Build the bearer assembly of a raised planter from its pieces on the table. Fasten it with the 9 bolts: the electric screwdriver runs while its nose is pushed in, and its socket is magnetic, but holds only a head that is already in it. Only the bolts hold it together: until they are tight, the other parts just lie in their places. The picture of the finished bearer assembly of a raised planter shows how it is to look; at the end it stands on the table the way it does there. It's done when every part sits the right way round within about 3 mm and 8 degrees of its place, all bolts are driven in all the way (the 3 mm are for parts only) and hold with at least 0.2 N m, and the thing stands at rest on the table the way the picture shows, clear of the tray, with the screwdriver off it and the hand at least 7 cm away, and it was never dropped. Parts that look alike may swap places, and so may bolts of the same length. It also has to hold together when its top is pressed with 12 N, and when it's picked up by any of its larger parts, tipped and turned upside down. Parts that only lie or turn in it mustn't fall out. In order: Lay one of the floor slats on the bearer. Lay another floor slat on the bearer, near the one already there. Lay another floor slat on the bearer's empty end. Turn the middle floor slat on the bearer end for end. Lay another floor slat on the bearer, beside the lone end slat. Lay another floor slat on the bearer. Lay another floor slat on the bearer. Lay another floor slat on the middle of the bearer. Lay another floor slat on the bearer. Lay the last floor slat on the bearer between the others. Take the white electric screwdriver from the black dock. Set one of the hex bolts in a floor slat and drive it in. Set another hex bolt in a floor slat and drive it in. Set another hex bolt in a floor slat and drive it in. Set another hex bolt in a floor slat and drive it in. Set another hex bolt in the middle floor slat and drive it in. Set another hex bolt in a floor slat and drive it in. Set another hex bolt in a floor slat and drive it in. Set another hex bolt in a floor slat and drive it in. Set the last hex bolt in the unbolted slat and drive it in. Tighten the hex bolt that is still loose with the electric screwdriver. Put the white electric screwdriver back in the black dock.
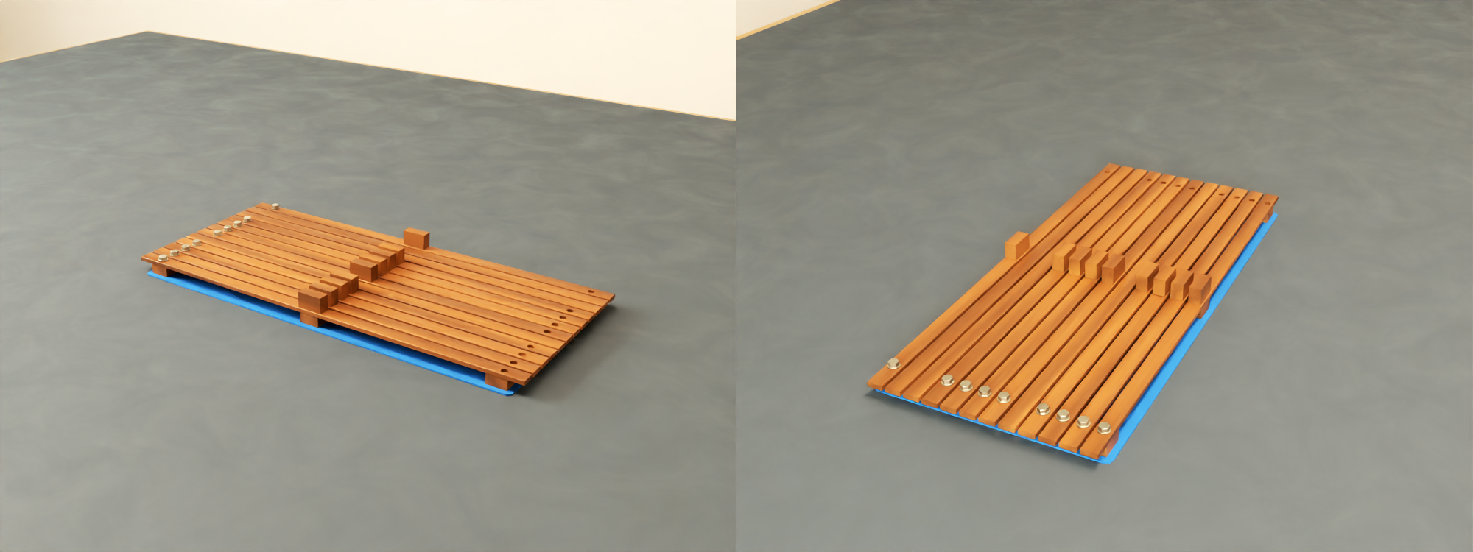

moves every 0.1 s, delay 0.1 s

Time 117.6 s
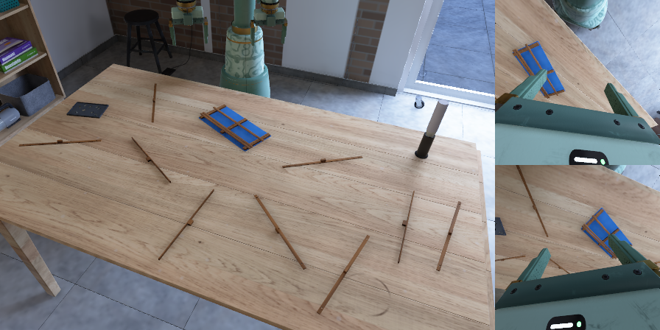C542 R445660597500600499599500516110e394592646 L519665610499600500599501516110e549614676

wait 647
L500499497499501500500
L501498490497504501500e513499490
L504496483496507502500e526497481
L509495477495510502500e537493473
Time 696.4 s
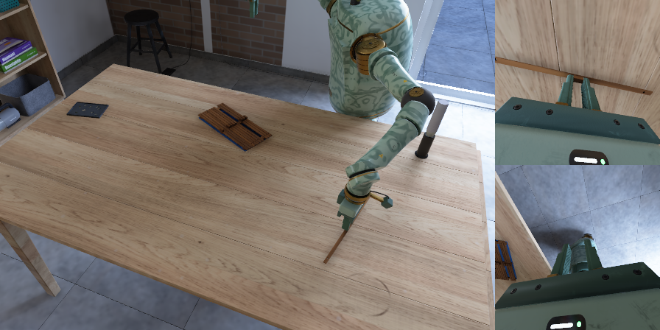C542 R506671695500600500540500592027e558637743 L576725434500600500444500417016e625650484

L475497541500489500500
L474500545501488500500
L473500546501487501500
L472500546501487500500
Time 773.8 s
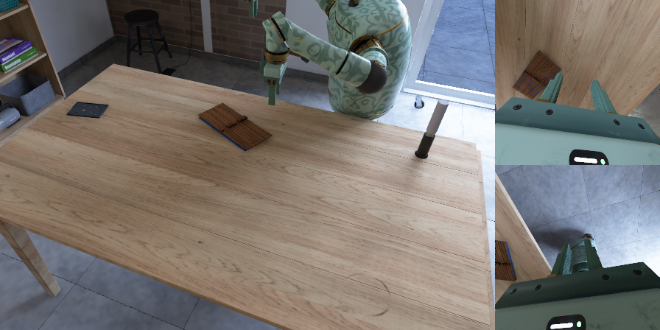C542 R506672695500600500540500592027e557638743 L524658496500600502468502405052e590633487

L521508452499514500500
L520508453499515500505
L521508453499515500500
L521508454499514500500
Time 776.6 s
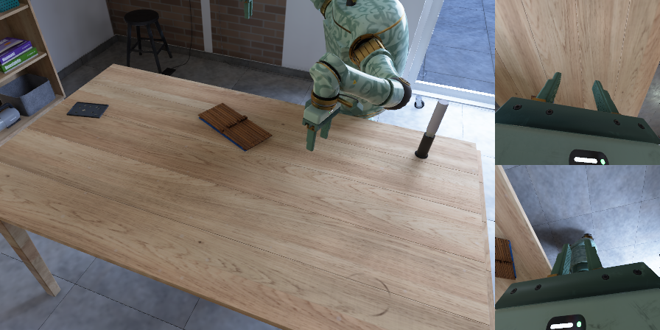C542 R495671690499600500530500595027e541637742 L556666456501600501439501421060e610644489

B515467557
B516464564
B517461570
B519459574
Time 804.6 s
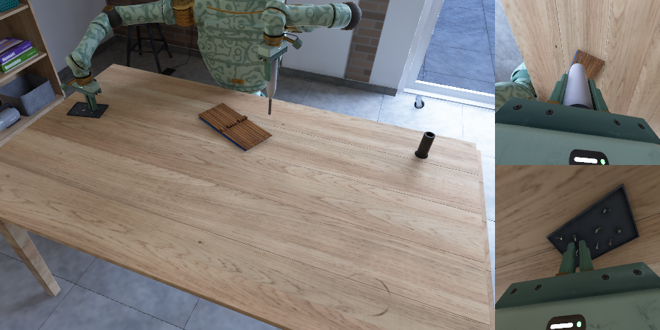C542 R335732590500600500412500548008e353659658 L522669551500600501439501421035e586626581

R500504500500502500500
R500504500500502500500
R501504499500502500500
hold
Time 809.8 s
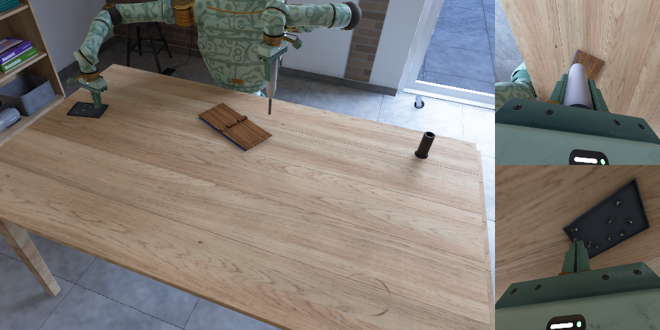C542 R349726586494599490411499546002e353657662 L522669551501600501439501421035e586626581

R551499488490493504500
R551499488490493504500
R551498489490494504500
R551499489490494503500
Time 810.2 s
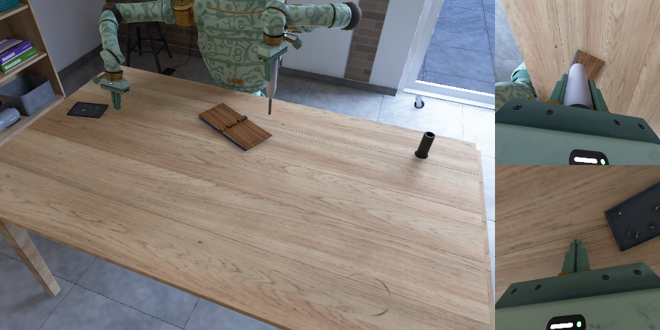C542 R368726581490597476408499538002e353658662 L522669551501600501439501421035e586626581

R551499489490493503500
R551499489489493503500
R552498488489493503500e502508477
R552497488489494503500
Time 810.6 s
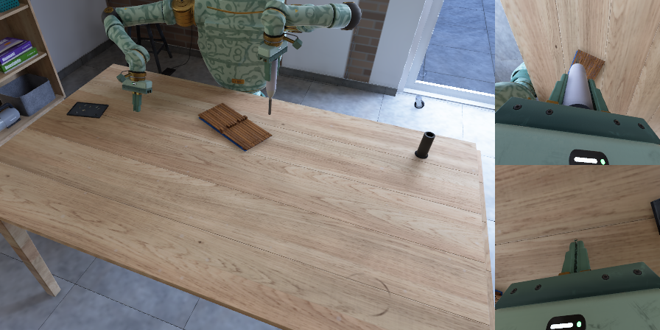C542 R390725577488591461404500529002e354661655 L522669551501600501439501421035e586626581

R552497489489494503500
R552498490490493503500
R552499489490493502500
R552498488489494502500
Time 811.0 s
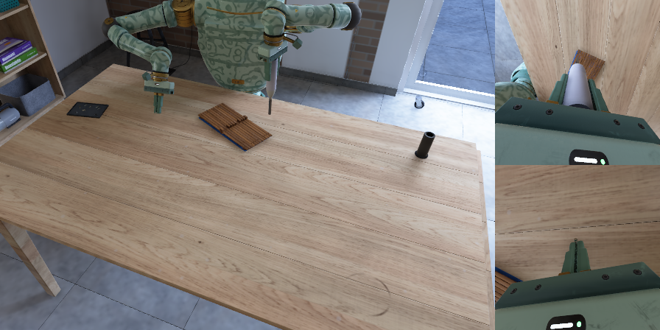C542 R413724572489584446402500520002e358668640 L522669551501600501439501421035e586626581

R553498489489494502500
R553497489489494502500
R553497490489493501500
R553497490488493501500
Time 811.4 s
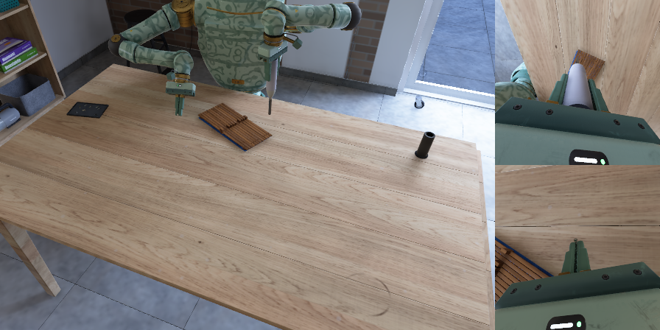C542 R435723567493574433401500511002e369679623 L522669551501600501439501421035e586626581

R553497490488493501500
R554497489489494501500e540520470
R553497489489494500500
R553497490489493500500
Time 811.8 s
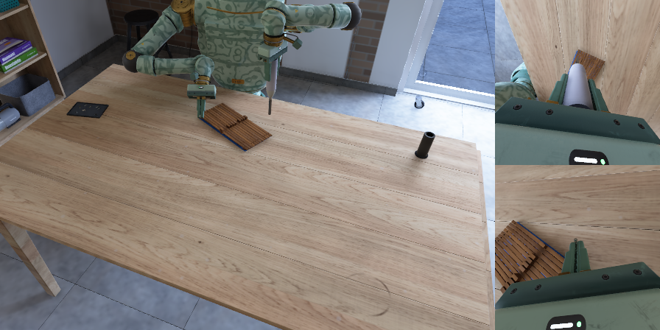C542 R461722562500560420400501501002e386688610 L522669551501600501439501421035e586625581

R552498490489493500500
R552498490489493499500
R553498490489493499500e542507482
R553497490489493499500
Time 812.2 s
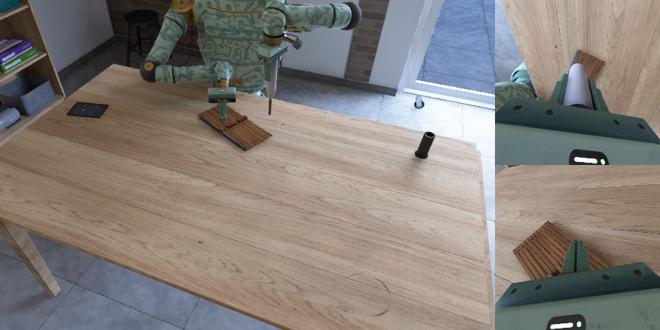C542 R484721557508546412400501491002e405694602 L522669551501600501439501421035e586626581

R553497490489493499500
R553497491489493499500
R553497491489493498500e542495489
R550498491489493498500
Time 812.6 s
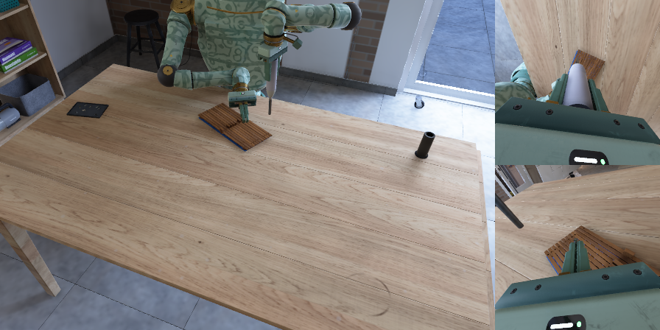C542 R504720554516532407401501483002e424694597 L522669551501600501439501421035e586626581

R545498492491494499500
R536498494493495499500
R524498496495496499500
R513499497497497500500
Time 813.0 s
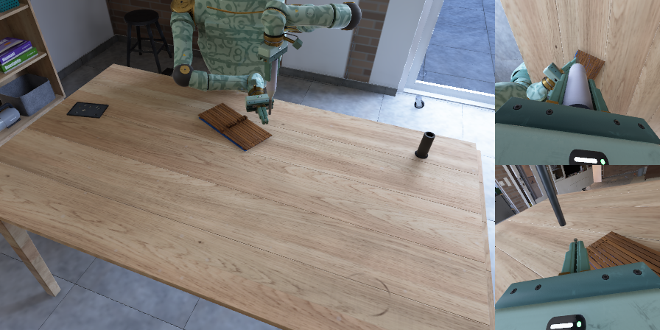C542 R520719552523521405403500476002e437693596 L522669551500600501439501421035e586626581

hold
R500500500
hold
hold
hold
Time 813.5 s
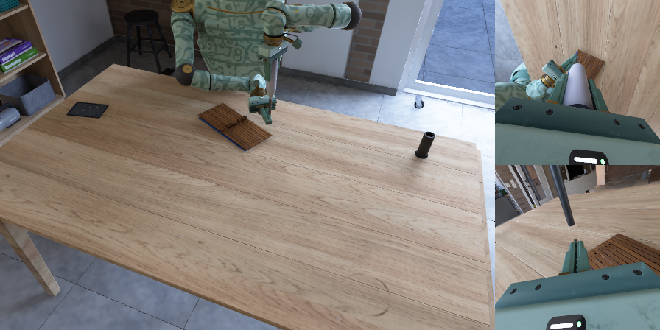C542 R521720551524521405403500475002e437692596 L522669551500600501439501421035e586626581

hold
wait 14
L500498501500492500500
L500498501500482500500
L500498501500469500500
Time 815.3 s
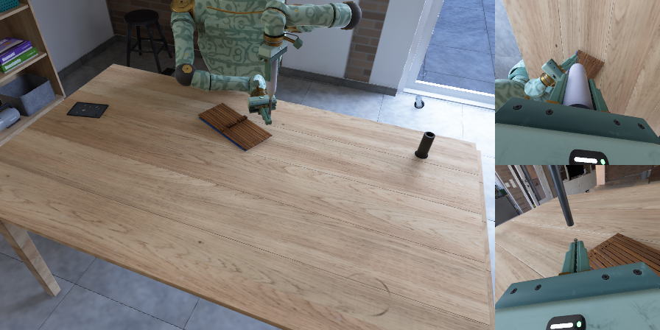C542 R521720551524521405403500475002e437692596 L522669551500600501450501414035e586624581

L500498501500458500500
L500498501500451500500
L500498501500449500500
L500498501500450500500
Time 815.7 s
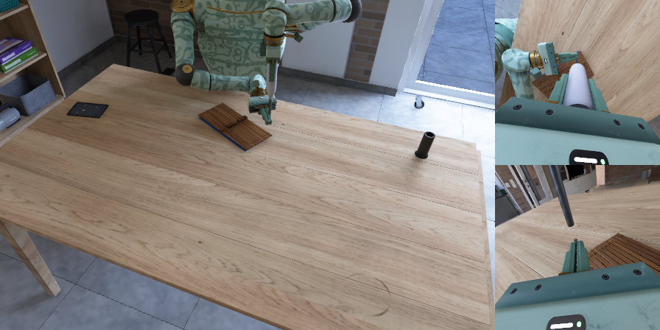C542 R521720551524521405403500475002e437692596 L522669551500600501516501401036e586618584

L500497501500452500500
L500497501500459500500
L500498501500470500500
L500498501500483500500
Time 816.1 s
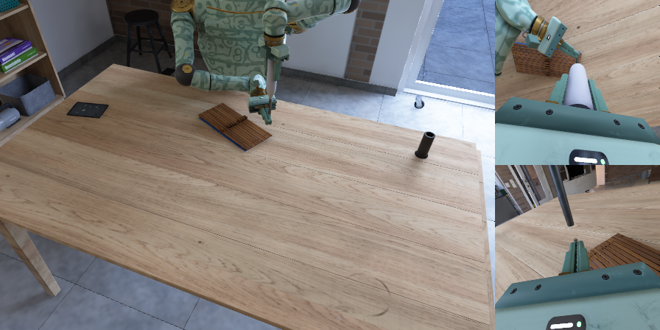C542 R521720551524521405403500475002e437692596 L521669552499600501569501427035e584612587

hold
hold
hold
hold
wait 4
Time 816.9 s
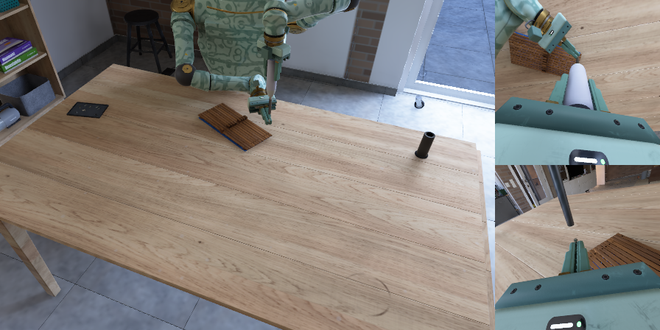C542 R521720551524521405403500475002e437692596 L521669552499600501572501431035e584612587

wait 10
L500502501
L500507501
L500510501
L500509501
L500507501
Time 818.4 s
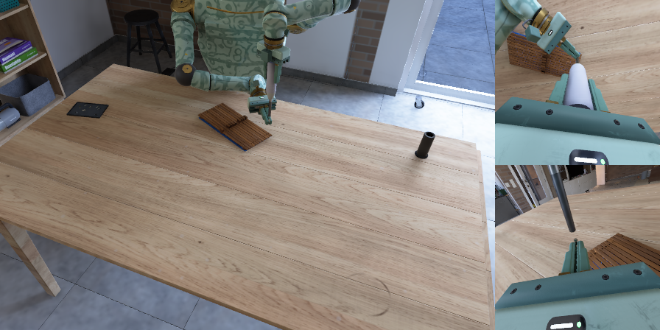C542 R521720551524521405403500475002e437692596 L521673552499600501572501431035e585614586

R500498501 L500506501
L501504501
L500502501
L500500500500506500500
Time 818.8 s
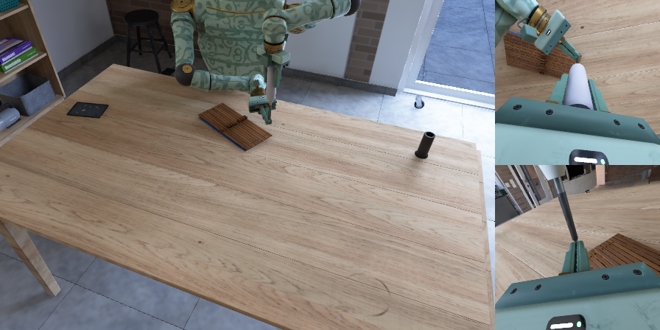C542 R521719551525521405403500475002e437692596 L522676552499600501572501431035e585615586

L500500500500514499500
L500500500500519500500
L501499501499520500500
L501498502499520500500
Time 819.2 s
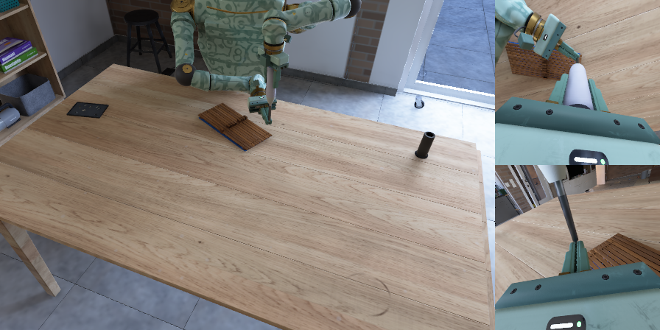C542 R521719551524521405403500475001e437692596 L522676551499600502556502417035e586618584

L500498503499520499500
L499499502500519499500
L498499501500519499500
L498499500500519500500
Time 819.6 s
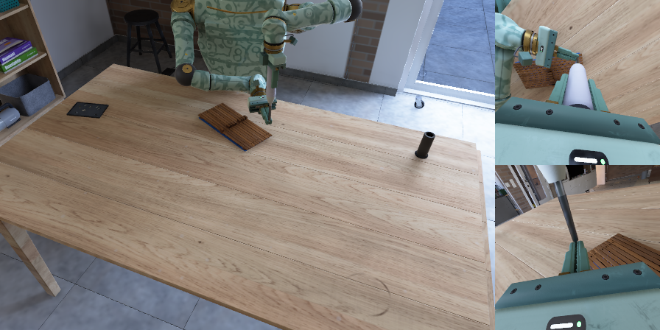C542 R521719551524521405403500475002e437692596 L522676552500600501527501404035e586621583

L499498499500520500500
L501498499500520500500e501504498
L502498500500519500500
L502498501499519500500
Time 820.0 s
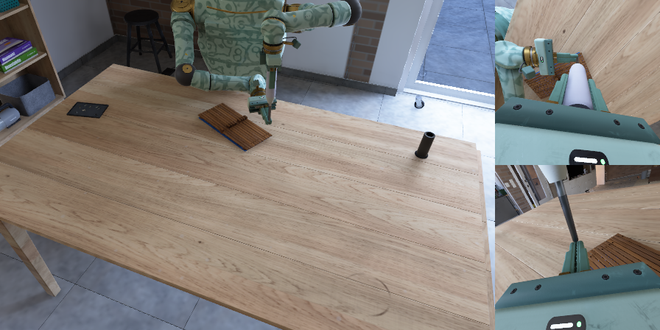C542 R521719551524521405403500475002e437691596 L522676551500600501501501400035e587623582

L501499502499520500500
L500499502499520499500
L499498502499519499500
L499498501500519499500
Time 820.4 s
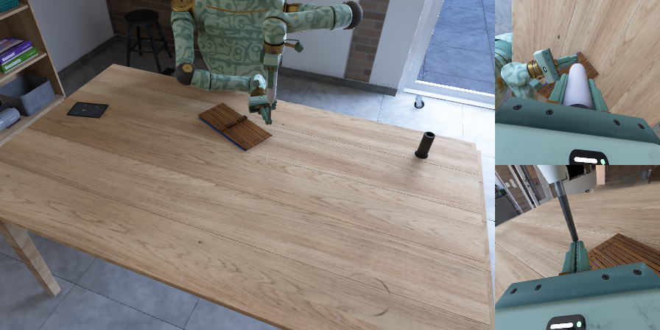C542 R522719551525521405403500475001e437691596 L522676552500600501472501404035e587626581

L499498500500519500500
L500499500500519500500
L500498501500519500500
L500498501500513500500
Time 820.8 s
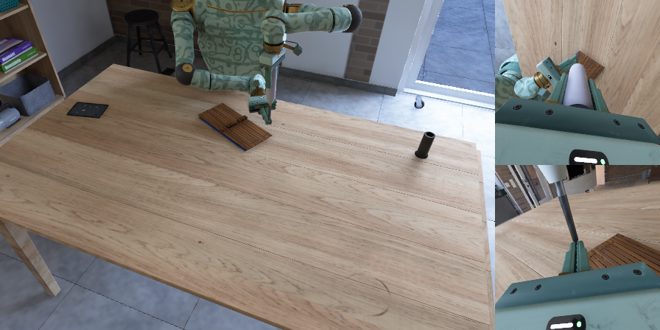C542 R521719551524521405403500475002e437692596 L522676551500600501446501416035e587629580

hold
hold
hold
hold
hold
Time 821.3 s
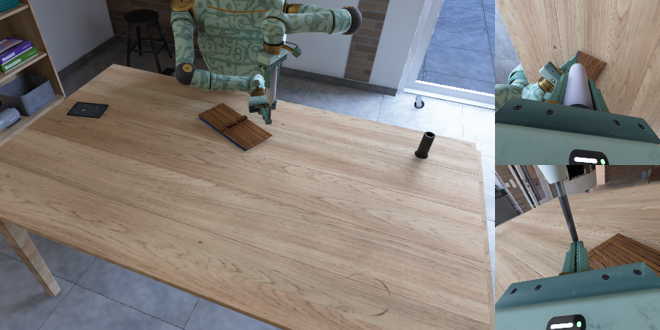C542 R521719551525521405403500475001e437691596 L522676551500600501440501420035e587629580

hold
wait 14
R500500500500500500514
R500500500500500500508
L500498501500501500500
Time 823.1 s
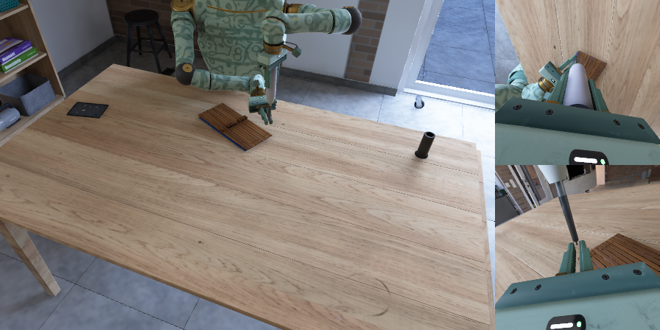C542 R521719551524521405403500475008e437691596 L522676551500600501440501420035e587629580

R500499501
R500499503
R498499508
R495500512501500500500
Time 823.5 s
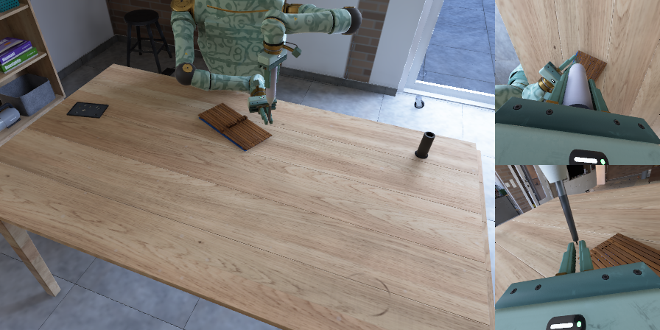C542 R521719552524521405403500475009e437692597 L522676551500600501439501421035e587629580

R492502513506500501500
R488505510511500503500
R486507506515501504500e487498495
R486507503517501504500 L500499501
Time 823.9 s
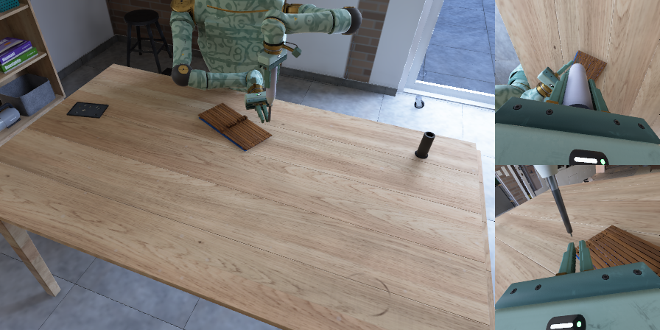C542 R516722556523535409403500475009e432693596 L522676551500600501439501421035e587629580

R487507502517500504500 L500504500
R487506502517500504500 L500508500
R487507502516500504500 L500511501
R489507502514500504500 L500513501
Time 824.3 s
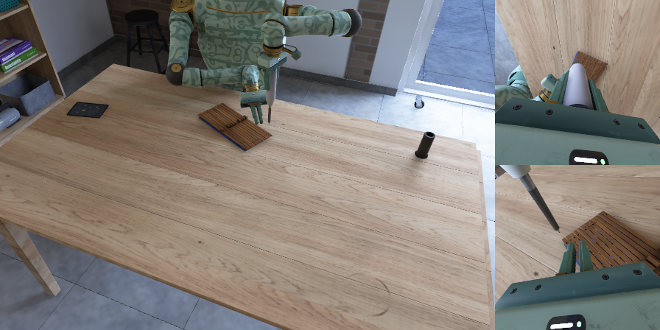C542 R511725557520558421403500475009e427691595 L522680551500600501439501421035e588632579

R493508502508500502500 L499514501
R497508501503500501500 L499513501
R499505501 L499511501
L500508501
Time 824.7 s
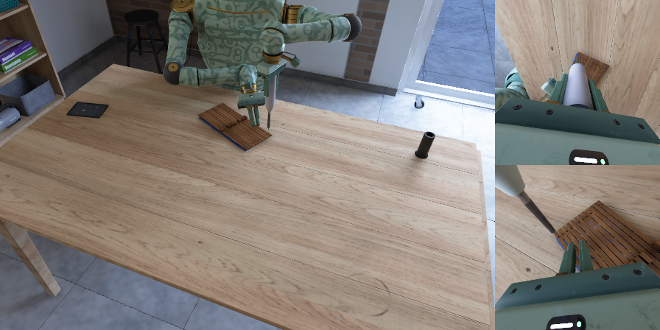C542 R509728557519564425403500475009e426690595 L521686551500600501439501421035e588635578

L500504501
hold
hold
hold
hold
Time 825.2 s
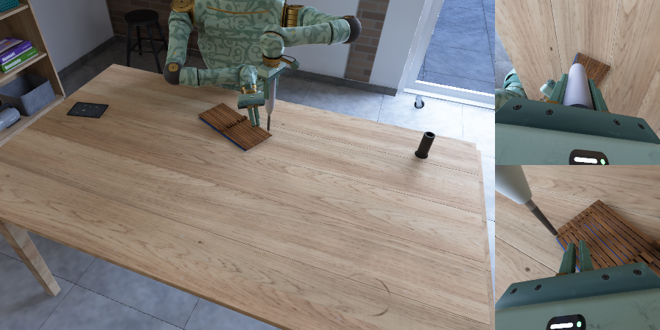C542 R509728557519564425403500475009e426690595 L521688551500600501439501421035e588636578

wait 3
R500500500
R500502500
R500503500
hold
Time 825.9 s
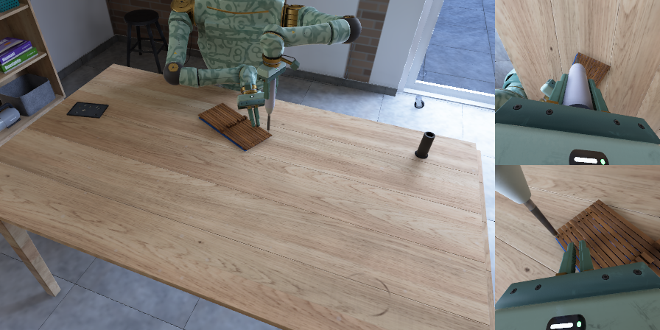C542 R509729557519564425403500475009e426691595 L521688551500600501439501421035e588636578

R500501501
R500501501
R500501501
R500501500
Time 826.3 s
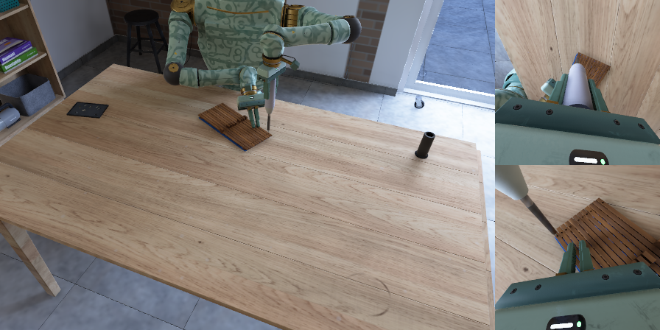C542 R509730557519564425403500475009e426691595 L521688551500600501439501421035e588636578

R500501500
R500501501
R500501501
hold
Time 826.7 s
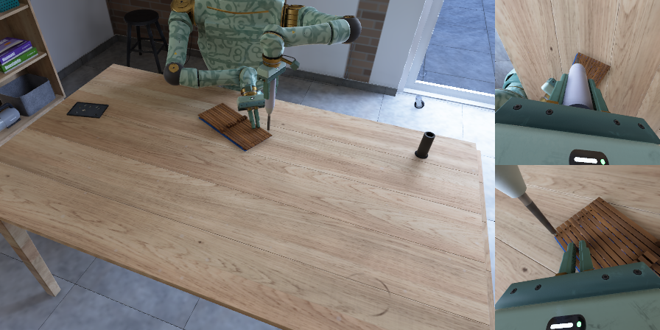C542 R509730557519564425403500475009e426691595 L521688551500600501439501421035e588636578

R500499500
hold
hold
hold
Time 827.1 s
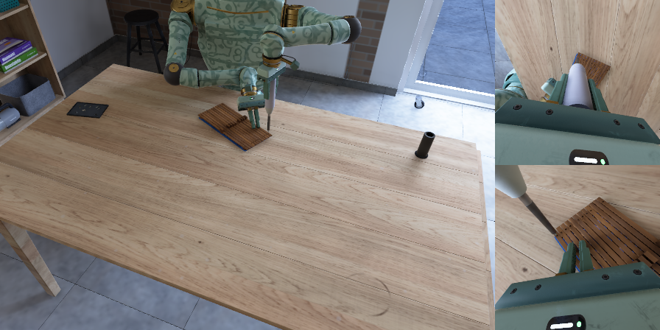C542 R509730557519564425403500475009e426691595 L521688551500600501439501421035e588636578

hold
hold
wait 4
R500498500
R499497500
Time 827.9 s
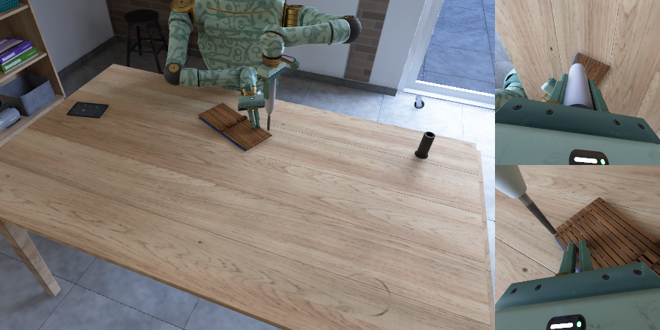C542 R509730557519564425403500475009e426691595 L521688551500600501439501421035e588636578

hold
hold
hold
hold
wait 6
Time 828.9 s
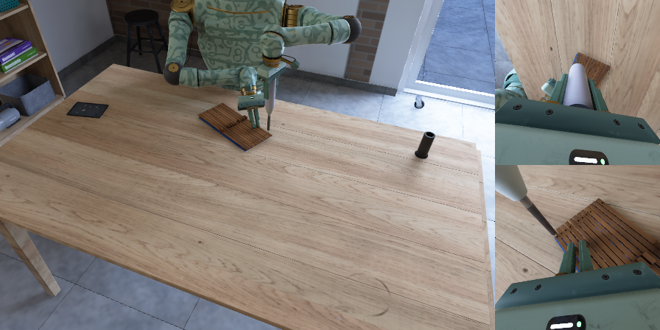C542 R509730557519564425403500475009e426691595 L521688551500600501439501421035e588636578

hold
hold
hold
hold
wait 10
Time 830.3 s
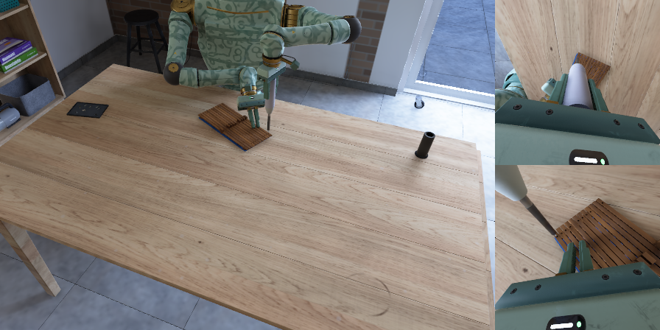C542 R509730557519564425403500475009e426691595 L521688551500600501439501421035e588636578

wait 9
L500499501
L500501500
L501503500
L501502500
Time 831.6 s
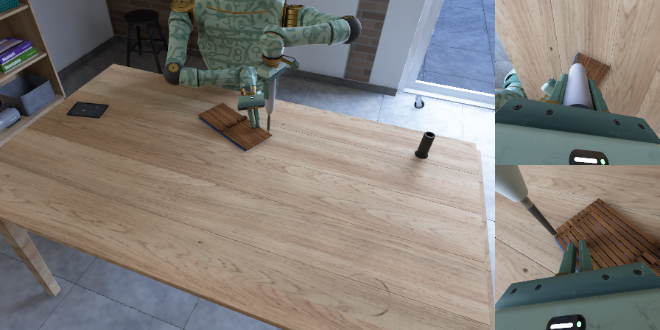C542 R509730557519564425403500475009e426691595 L521689551500600501439501421035e588637578

L500501501
L500500501
L500500501
L500500500
